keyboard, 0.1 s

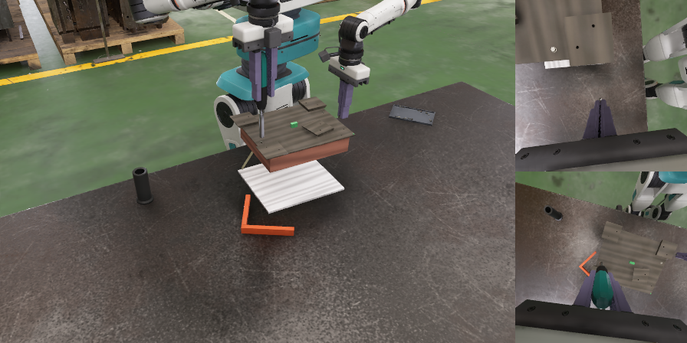R 12 476 957, 0 100 0, 83 0 56, 27. L 259 673 1214, 0 100 0, -48 0 88, 2. Base. Camera 802, 0 59 81, 100 0 0

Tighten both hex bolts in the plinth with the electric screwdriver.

R> r2 s1 x10 L> x2
